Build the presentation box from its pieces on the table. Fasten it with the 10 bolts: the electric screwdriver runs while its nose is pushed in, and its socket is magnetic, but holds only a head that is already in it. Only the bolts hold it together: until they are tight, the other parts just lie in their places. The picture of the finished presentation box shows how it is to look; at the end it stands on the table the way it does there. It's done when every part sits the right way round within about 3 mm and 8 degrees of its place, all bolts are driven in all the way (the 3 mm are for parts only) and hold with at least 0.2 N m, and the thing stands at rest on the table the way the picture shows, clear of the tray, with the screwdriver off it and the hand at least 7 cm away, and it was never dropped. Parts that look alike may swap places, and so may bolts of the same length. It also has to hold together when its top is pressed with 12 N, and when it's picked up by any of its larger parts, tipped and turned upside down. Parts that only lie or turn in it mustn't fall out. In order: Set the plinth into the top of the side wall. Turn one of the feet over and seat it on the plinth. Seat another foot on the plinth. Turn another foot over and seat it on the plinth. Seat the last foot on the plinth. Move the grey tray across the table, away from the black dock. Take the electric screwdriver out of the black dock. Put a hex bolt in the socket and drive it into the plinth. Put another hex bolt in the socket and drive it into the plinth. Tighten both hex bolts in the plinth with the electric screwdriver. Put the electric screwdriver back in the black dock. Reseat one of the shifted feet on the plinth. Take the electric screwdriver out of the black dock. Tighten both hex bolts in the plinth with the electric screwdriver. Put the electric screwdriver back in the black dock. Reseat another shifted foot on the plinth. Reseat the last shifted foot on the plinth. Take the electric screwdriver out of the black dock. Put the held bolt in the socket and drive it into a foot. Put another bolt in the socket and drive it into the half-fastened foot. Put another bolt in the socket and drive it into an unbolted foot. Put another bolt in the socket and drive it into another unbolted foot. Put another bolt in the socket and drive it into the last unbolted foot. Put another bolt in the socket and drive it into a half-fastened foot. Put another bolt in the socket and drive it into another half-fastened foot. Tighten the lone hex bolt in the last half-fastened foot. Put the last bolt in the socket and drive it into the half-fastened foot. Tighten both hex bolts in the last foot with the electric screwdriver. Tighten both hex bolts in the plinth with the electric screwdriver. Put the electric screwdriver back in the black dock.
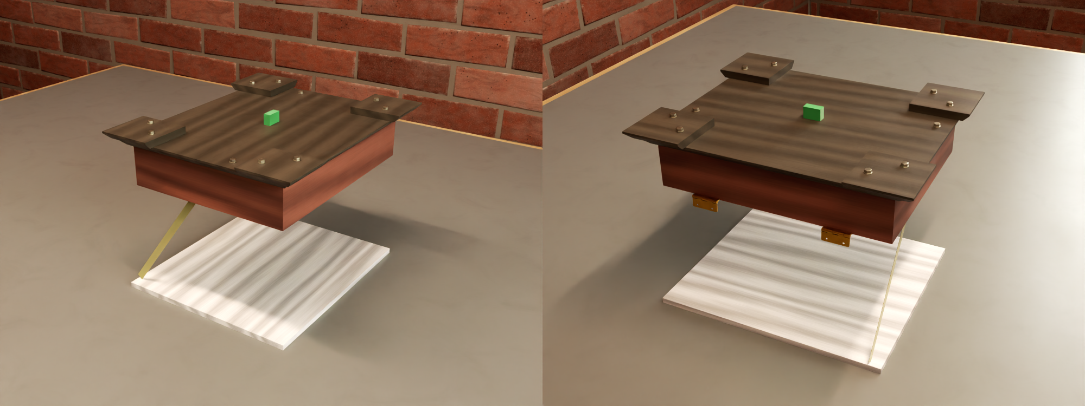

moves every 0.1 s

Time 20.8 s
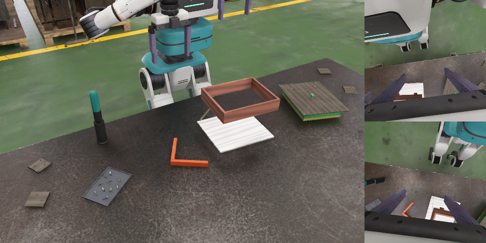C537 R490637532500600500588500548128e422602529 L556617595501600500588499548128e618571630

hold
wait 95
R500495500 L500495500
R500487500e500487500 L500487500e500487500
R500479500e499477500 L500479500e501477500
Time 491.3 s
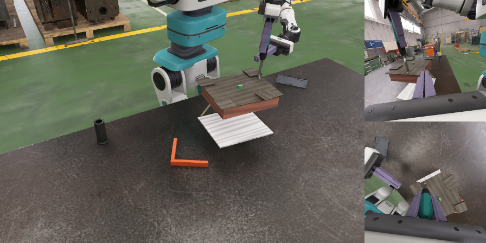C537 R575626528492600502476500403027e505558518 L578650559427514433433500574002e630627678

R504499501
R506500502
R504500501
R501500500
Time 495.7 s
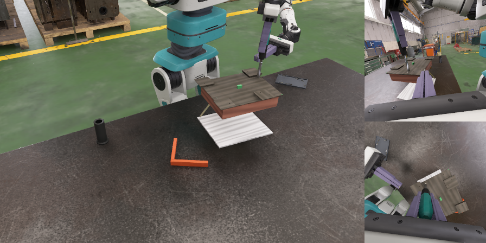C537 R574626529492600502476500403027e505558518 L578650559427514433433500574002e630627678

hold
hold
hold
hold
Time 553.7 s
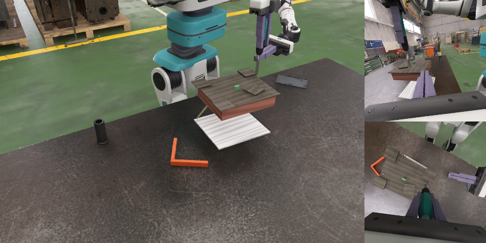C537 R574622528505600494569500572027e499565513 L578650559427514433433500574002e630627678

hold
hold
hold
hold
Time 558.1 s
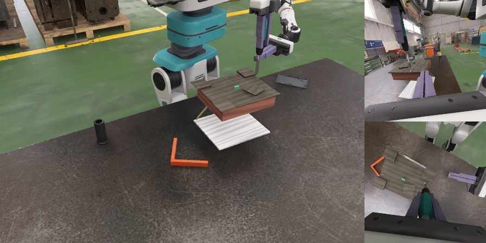C537 R574622528505600494569500572027e499565513 L578650559427514433433500574002e630627678

hold
hold
hold
hold
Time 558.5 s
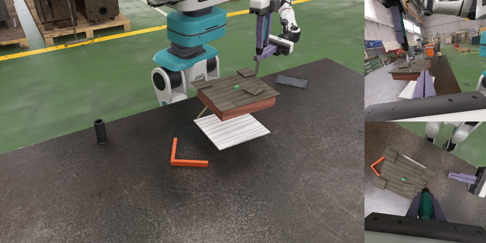C537 R574622528505600494569500572027e499565513 L578650559427514433433500574002e630627678

hold
hold
hold
hold
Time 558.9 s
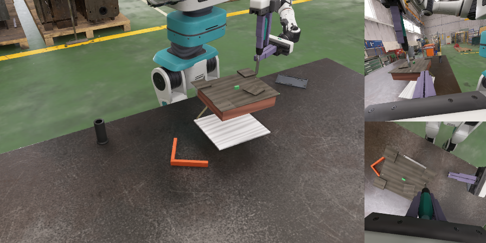C537 R574622528505600494569500572027e499565513 L578650559427514433433500574002e630627678

hold
hold
hold
hold
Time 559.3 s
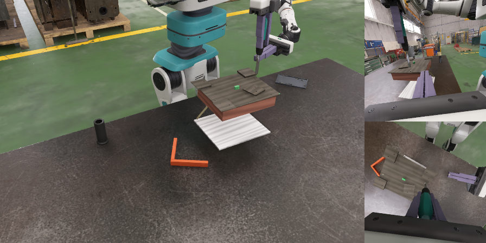C537 R574622528505600494569500572027e499565513 L578650559427514433433500574002e630627678

hold
hold
hold
hold
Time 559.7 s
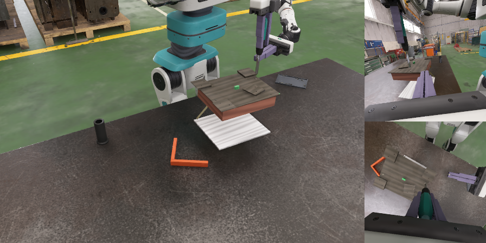C537 R574622528505600494569500572027e499565513 L578650559427514433433500574002e630627678

hold
R500498500
R500496500
R500494500500501500500
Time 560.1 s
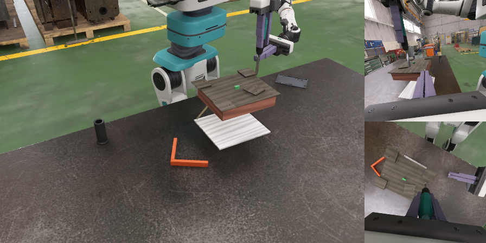C537 R574621528505600494569500572027e499565513 L578650559427514433433500574002e630627678

R497492498501507500500
R493491496501514499500e492492500
R488493492502523499500
R484496489503532500500
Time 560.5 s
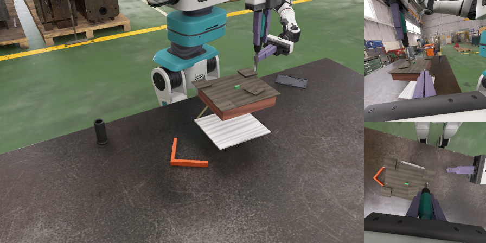C537 R571618525505600495586498550027e495563513 L578650559427514433433500574002e630627678

R481498487504538500500
R480499486503542500500
R479500485503543500500e479497497
R479500486503543500500
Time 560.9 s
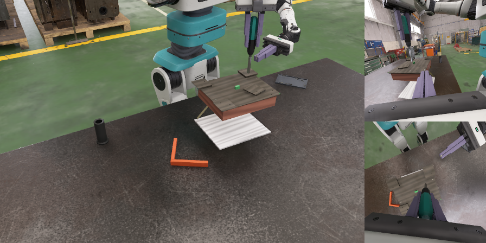C537 R562619519503600498599497489027e487562511 L578650559427514433433500574002e630627678

R479499487503544501500
R479499486503544501500
R480499486502543501500e480497499
R480500485502543501500
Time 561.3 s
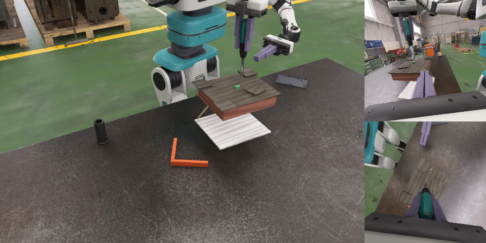C537 R552619512501600500571499429027e478562510 L578650559427514433433500574002e630627678

R480499484502544502500
R479499484502544502500
R480498485501543502500e483497502
R480499486501543502500
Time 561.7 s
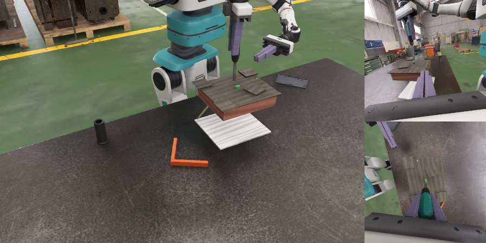C537 R543619505500600503511503401027e470562510 L578650559427514433433500574002e630627678

R481499486501543503500
R480499486501543503500
R480499486500544503500e485498503
R480500485500544503500
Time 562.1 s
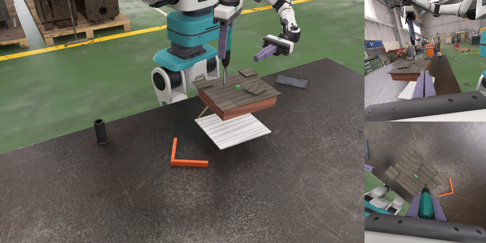C537 R534619499498600505446503416027e463561511 L578650559427514433433500574002e630627678

R481501486500540503500
R482504487500536503500
R487510491500528503500
R492514496500518502500
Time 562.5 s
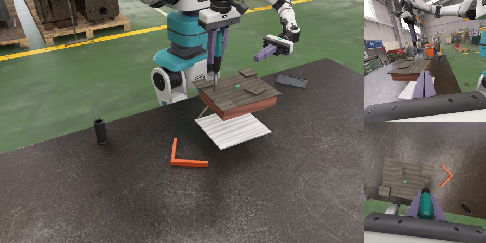C537 R527622495497600507413501451027e458563511 L578650559427514433433500574002e630627678

R496514499500509501500
R499509499e498500500
R500504500
R501501500500500500500
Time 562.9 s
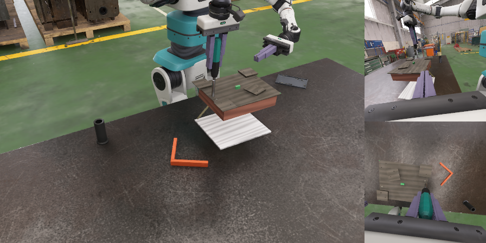C537 R527626494497600507411500455027e457564511 L578650559427514433433500574002e630627678

hold
hold
hold
hold
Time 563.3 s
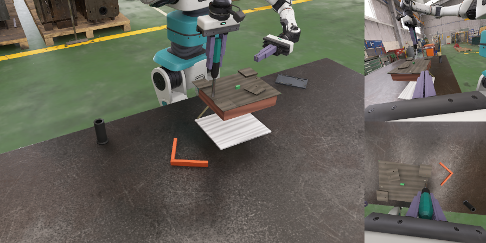C537 R527626494497600507410500455027e458564511 L578650559427514433433500574002e630627678

hold
hold
hold
hold
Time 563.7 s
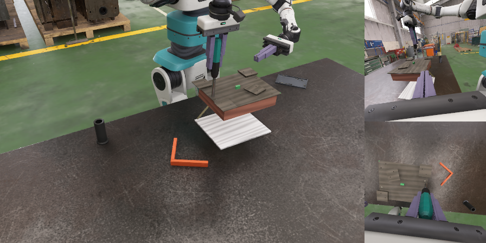C537 R527626494497600507410500455027e458564511 L578650559427514433433500574002e630627678

hold
hold
hold
hold
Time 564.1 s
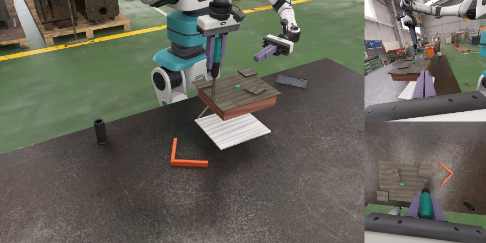C537 R527626494497600507410500455027e458564511 L578650559427514433433500574002e630627678

hold
hold
hold
hold
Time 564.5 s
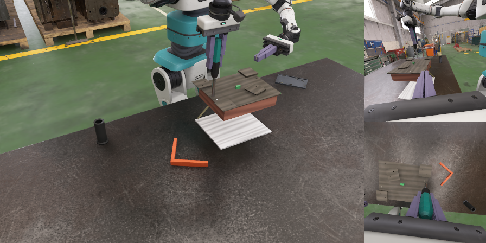C537 R527626494497600507410500455027e458564511 L578650559427514433433500574002e630627678

hold
hold
hold
hold
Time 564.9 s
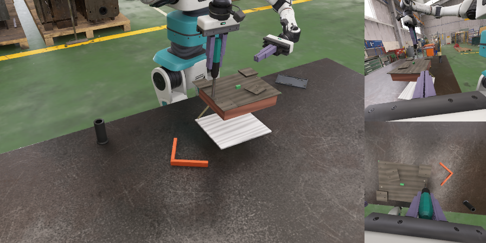C537 R527626494497600507410500455027e458564511 L578650559427514433433500574002e630627678

R500500501
R501501500
R503501499
R504500499
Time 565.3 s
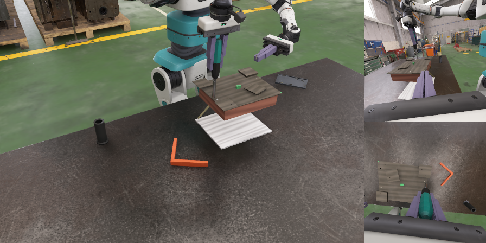C537 R527627494497600507410500455027e458564511 L578650559427514433433500574002e630627678

R505499499
R504499499
hold
hold
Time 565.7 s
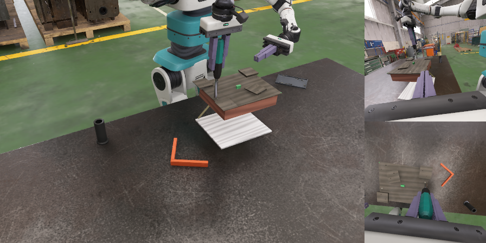C537 R529627494497600507410500455027e460564511 L578650559427514433433500574002e630627678

hold
hold
hold
hold
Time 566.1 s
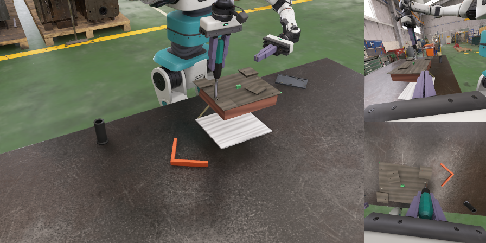C537 R529627494497600507410500455027e460564511 L578650559427514433433500574002e630627678

R502499498
R506500495
R507501495
R504502498
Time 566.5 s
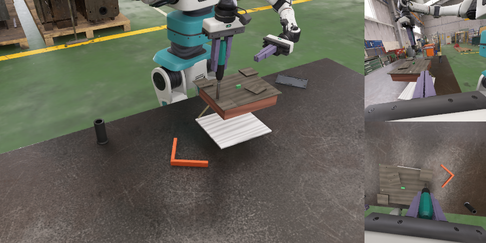C537 R531627492497600507411500455027e462564510 L578650559427514433433500574002e630627678

R501503500
R499505501
R499506501
hold
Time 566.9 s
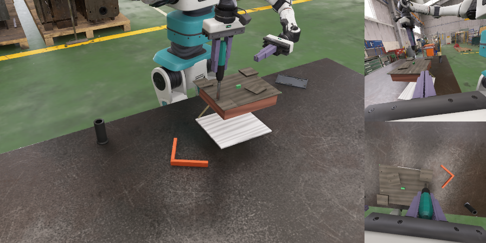C537 R531628492497600506410500455027e462564510 L578650559427514433433500574002e630627678

hold
R500504500
hold
R498504499
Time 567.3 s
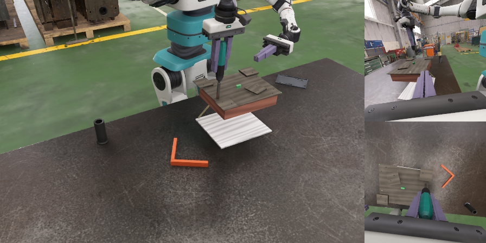C537 R531628492496600507411500455026e462564510 L578650559427514433433500574002e630627678

R499504499
R500504498
R501504499
R501504500
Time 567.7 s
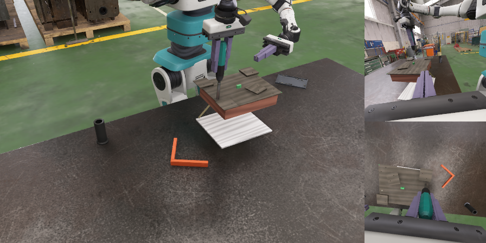C537 R531628492497600507411500455027e462564510 L578650559427514433433500574002e630627678

R500503501
R498503501
R498503500
R500501498
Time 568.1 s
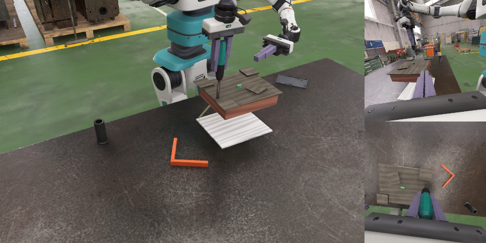C537 R531628493497600507411500455027e462564510 L578650559427514433433500574002e630627678

hold
hold
R499502500
hold
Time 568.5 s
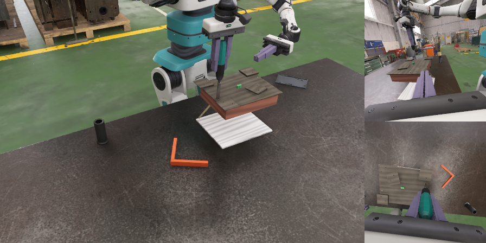C537 R531627492497600507411500455027e462564510 L578650559427514433433500574002e630627678

hold
hold
R500501499
R499499499
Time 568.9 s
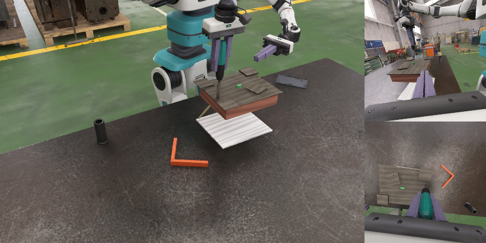C537 R531627492497600507411500455027e462564510 L578650559427514433433500574002e630627678

R499498500
R499496501
R499496503
R498499505
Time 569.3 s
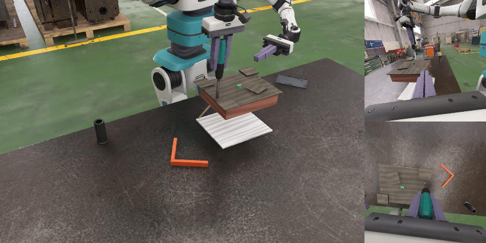C537 R530627493497600507410500455027e461564510 L578650559427514433433500574002e630627678

R497500505
R498499504
R499498503
hold
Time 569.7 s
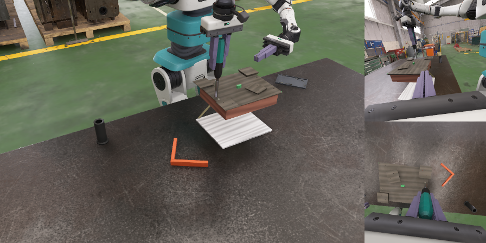C537 R529627494497600507411500455027e460564510 L578650559427514433433500574002e630627678

R500499500
hold
hold
hold
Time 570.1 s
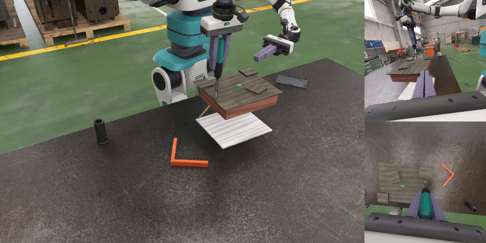C537 R529627494497600507410500455027e460564510 L578650559427514433433500574002e630627678

R501499499
R505500496
R507501495
R505502497
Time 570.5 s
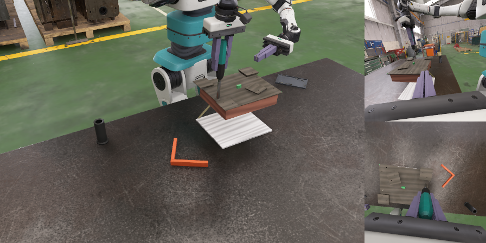C537 R531627493496600507410500455027e462564510 L578650559427514433433500574002e630627678

R502503499
R500505500
R500507500
hold
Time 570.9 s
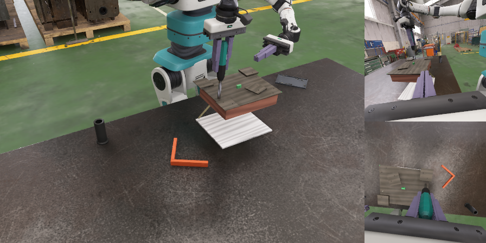C537 R532628492497600506410500455027e463564510 L578650559427514433433500574002e630627678

hold
hold
hold
hold
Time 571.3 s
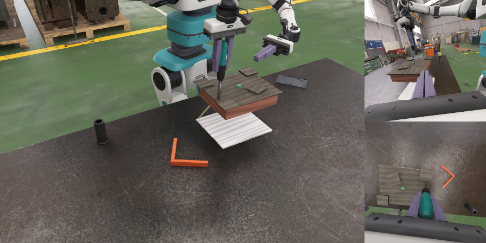C537 R532628493496600506411499455027e463564510 L578650559427514433433500574002e630627678

R500505499
R500503500
hold
R499503501
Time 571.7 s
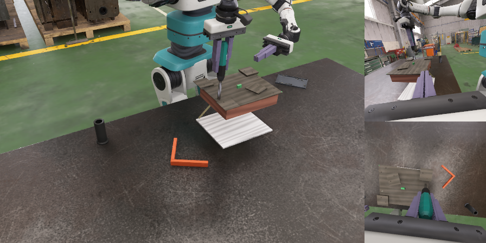C537 R532628493497600506410500455027e463564510 L578650559427514433433500574002e630627678

R498502500
R498503499
R499502499
R499500500
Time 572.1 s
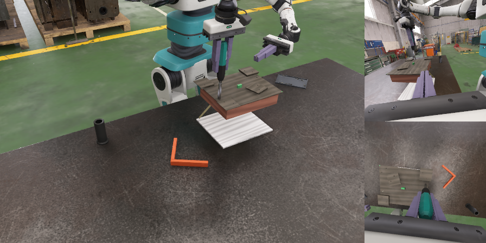C537 R532628493498600507411501455027e462565510 L578650559427514433433500574002e630627678

R498499500
hold
hold
hold
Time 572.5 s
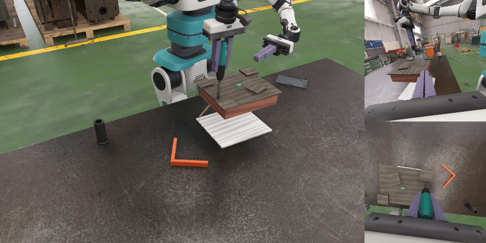C537 R531628493497600509410501455027e462565510 L578650559427514433433500574002e630627678

hold
hold
hold
hold
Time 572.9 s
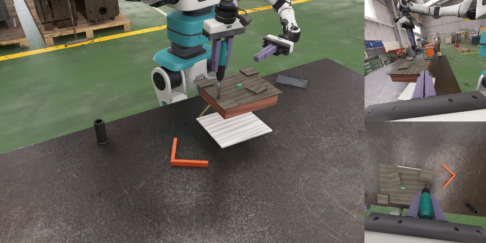C537 R531628493497600508411501455027e462565510 L578650559427514433433500574002e630627678

hold
hold
hold
hold
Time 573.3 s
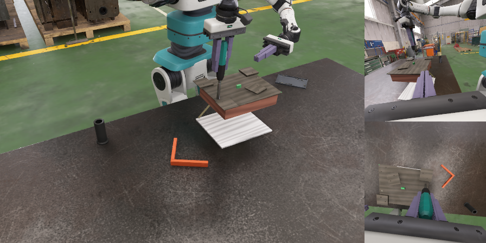C537 R531628493496600506411500455027e463564510 L578650559427514433433500574002e630627678

hold
hold
hold
R500499500
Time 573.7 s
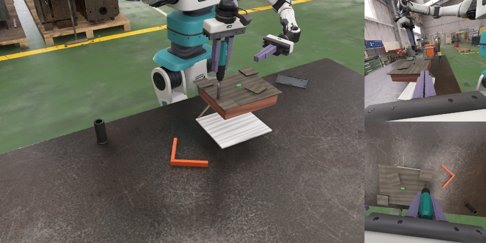C537 R531628492497600507410500455026e462564510 L578650559427514433433500574002e630627678

hold
R500500500
R499501499
R499502499
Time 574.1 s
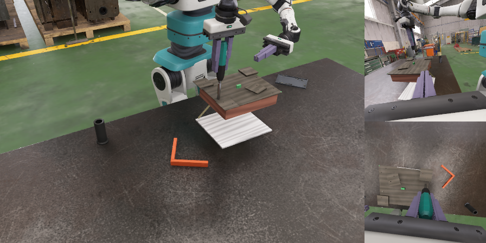C537 R531628492497600507411500455027e462565510 L578650559427514433433500574002e630627678

R499502500500495500500
R499503500499477500500e502499500
R498503499499458500500
R498501497500450501500
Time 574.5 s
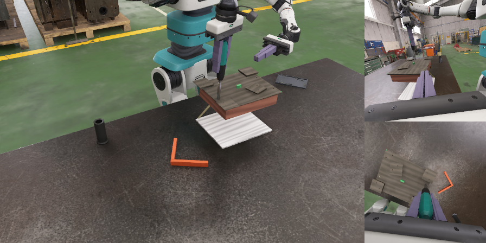C537 R531628492494600505437500422027e462565510 L578650559427514433433500574002e630627678

R499502497501449501500
R499502497500450500500e501501500
R499502497500450500500
R499502497500449500500
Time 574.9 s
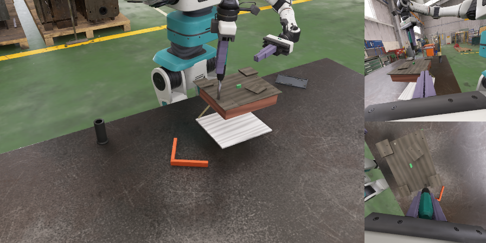C537 R531628491493600500510501400026e463566509 L578650559427514433433500574002e630627678

R501502497500449501500
R501502497499449500500e496502500
R501502497500449500500
R502501498499449500500
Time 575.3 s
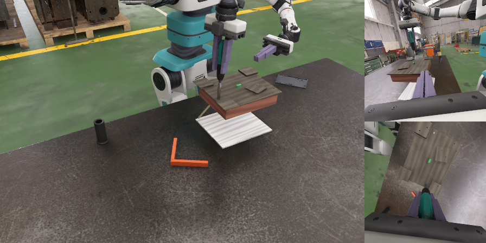C537 R532628490496600495577500436027e462567509 L578650559427514433433500574002e630627678

R502501499499449501500
R503501499498449501500e495502500
R502502499500449500500
R502502500500450500500
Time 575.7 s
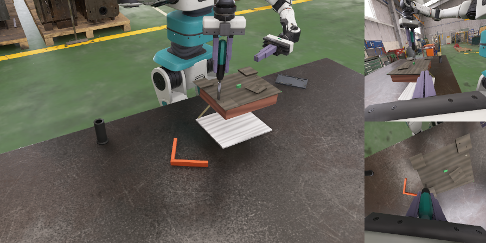C537 R533628490501600493600500508027e459569509 L578650559427514433433500574002e630627678

R502502501499450500500
R503502501499449500500e494503501
R502501501499454500500
R501500500500473500500
